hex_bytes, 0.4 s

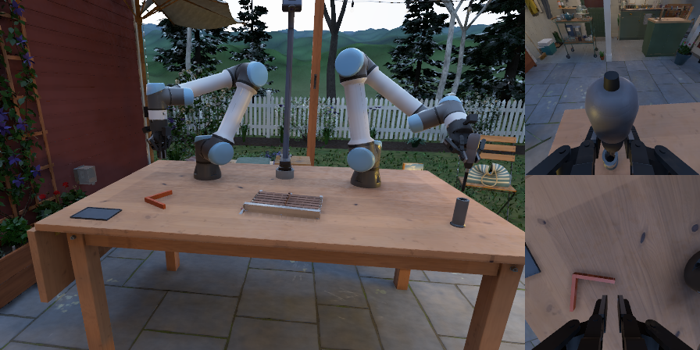R -445 282 1280, 1 100 -1, 47 0 88, 14. L 710 214 983, -14 57 -81, -98 1 18, 29. Camera 470, 0 28 96, 100 -1 0

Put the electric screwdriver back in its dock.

7FF800800800800800D607D07B88218037F77F3FFF
